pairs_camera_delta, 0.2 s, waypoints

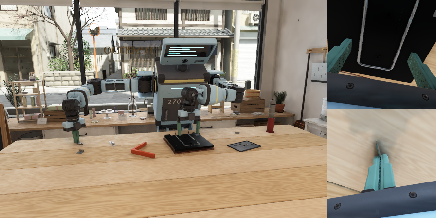R -496 180 1234, 5 96 26, 63 -23 74, 0. L 135 125 1164, 1 98 21, 97 -6 25, 95. Base. Camera 1201, -1 -98 -21

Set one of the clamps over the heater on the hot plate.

R: position x=+0 y=-17 z=-4 rotation rx=+0.0 ry=+0.0 rz=-0.1 grip=-1 | L: position x=+0 y=-16 z=-3 rotation rx=+0.0 ry=+1.0 rz=+0.2 grip=-10
